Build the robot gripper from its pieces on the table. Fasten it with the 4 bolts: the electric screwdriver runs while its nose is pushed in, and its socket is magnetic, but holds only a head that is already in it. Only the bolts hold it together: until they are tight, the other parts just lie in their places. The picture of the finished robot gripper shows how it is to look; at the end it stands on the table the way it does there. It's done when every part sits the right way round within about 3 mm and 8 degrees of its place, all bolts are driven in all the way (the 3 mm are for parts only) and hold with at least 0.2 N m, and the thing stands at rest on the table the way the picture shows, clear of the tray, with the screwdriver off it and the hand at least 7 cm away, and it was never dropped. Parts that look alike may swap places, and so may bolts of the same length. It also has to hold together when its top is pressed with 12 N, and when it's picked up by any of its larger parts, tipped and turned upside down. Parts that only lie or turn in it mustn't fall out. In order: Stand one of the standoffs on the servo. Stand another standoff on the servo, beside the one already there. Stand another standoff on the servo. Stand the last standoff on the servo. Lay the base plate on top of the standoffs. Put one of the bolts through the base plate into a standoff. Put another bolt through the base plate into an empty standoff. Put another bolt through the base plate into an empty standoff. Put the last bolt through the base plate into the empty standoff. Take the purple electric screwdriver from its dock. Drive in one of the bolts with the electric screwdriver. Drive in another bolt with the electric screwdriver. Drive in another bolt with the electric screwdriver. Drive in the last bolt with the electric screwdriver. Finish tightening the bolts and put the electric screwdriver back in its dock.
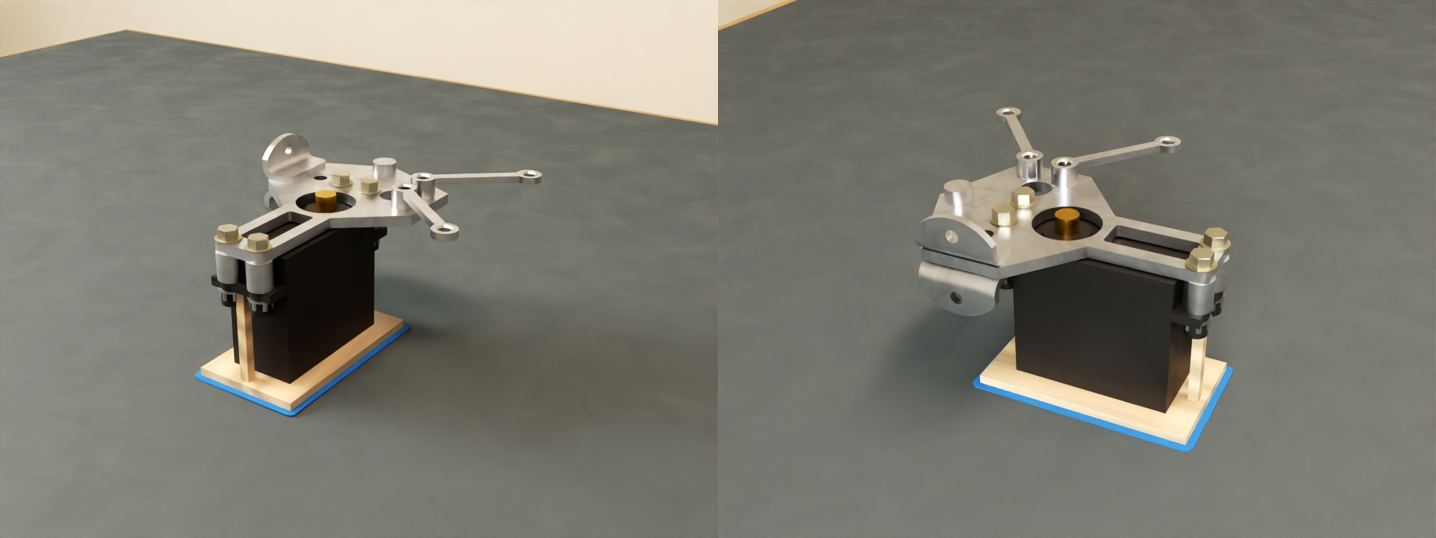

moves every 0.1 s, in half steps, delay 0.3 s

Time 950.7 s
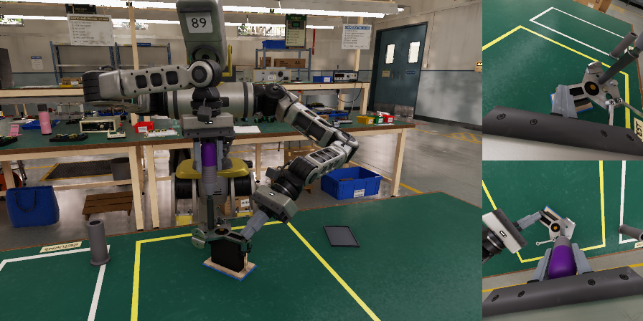C516 R480557425500600499404500472036e412511450 L500594413432559457447500585000e580560495

R501502498
R501506498
R501508498
hold
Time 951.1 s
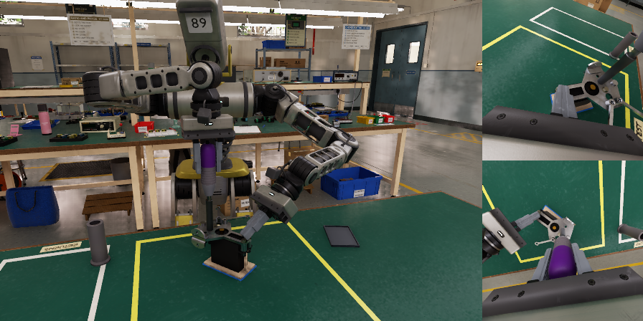C516 R479557426500600500404500472036e412511450 L500594413432559457447500585000e580560495

hold
R501508498
hold
hold
R502508497
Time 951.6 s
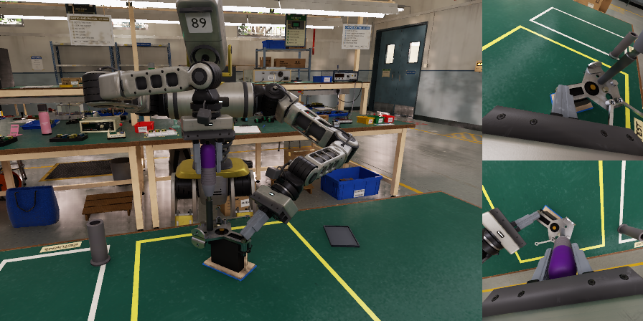C516 R479558426500600500404500472036e412511450 L500594413432559457447500585000e580560495

hold
hold
R501508498
hold
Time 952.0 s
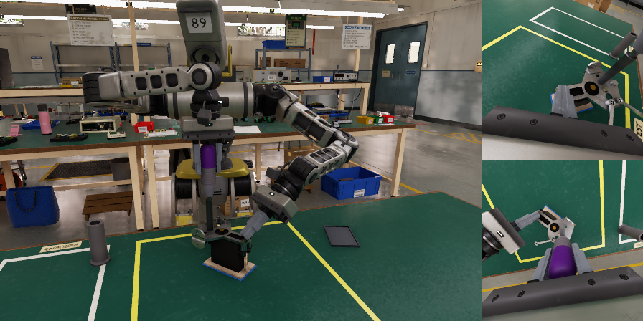C516 R479558425500600500404500472036e412511450 L500594413432559457447500585000e580560495

hold
hold
hold
hold
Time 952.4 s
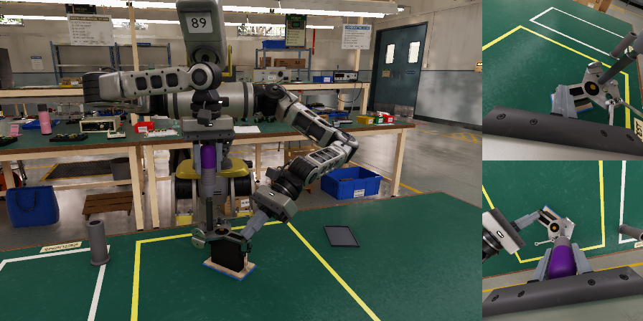C516 R479558426500600500404500472036e412511450 L500594413432559457447500585000e580560495

hold
hold
Re499522497
hold
hold
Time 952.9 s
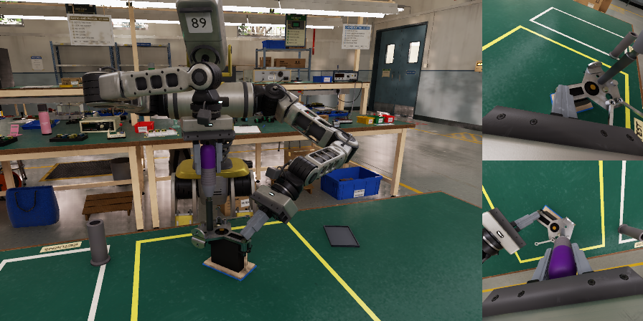C516 R479558426500600500404500472036e412511450 L500594413432559457447500585000e580560495

R501508498
hold
hold
hold
